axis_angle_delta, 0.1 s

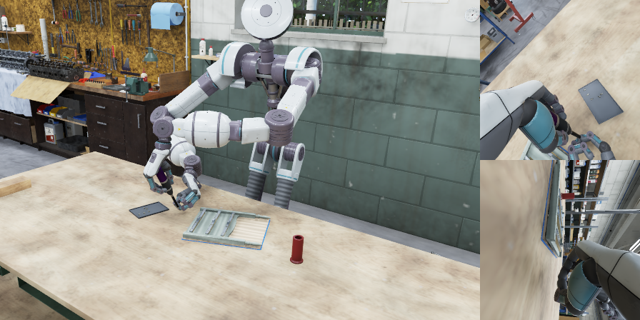R 676 -53 798, 84 -14 -53, 27 95 18, 0, tips 24 50 132, 28 66 135, 9 54 86. L 732 -68 920, -45 13 -89, -86 20 46, 23, tips 19 -30 153, 33 -72 154, 7 -74 154. Base. Camera 1921 1086 1608, -79 -52 -33, -56 83 3

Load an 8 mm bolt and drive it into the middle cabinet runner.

right position: 0.0 0.0 0.1; thumb: 0.0 0.2 -0.1; index: 0.0 -0.2 -0.1; middle: 0.0 0.0 0.0
left position: -0.1 0.0 0.0; rotation: -0.40 0.06 -0.91 8.3; gripper: 0.8; thumb: 0.3 -3.5 -1.2; index: -0.3 1.9 -0.8; middle: 0.0 1.8 -0.8
base: 0.0 0.0 0.0
